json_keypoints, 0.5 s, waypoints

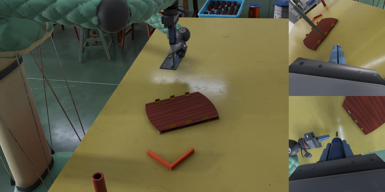R 705 275 1027, 2 0 -100, -1 -100 0, 36. L 683 344 844, -9 -88 -46, -72 38 -58, 2. Camera 1040 -1171 1655, -28 80 -54, 96 28 -9
{"right": {"points": [702.8, 275.9, 1147.2, 704.9, 303.1, 1027.1, 704.3, 247.5, 1027.4]}, "left": {"points": [694.1, 449.7, 899.6, 675.1, 348.2, 837.5, 690.6, 339.9, 850.1]}}

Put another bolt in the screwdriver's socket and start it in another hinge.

{"right": {"points": [699.3, 280.9, 1144.5, 699.9, 291.3, 1024.5, 700.0, 271.3, 1024.5]}, "left": {"points": [705.0, 429.9, 875.4, 683.7, 315.5, 844.2, 703.9, 314.3, 841.7]}}
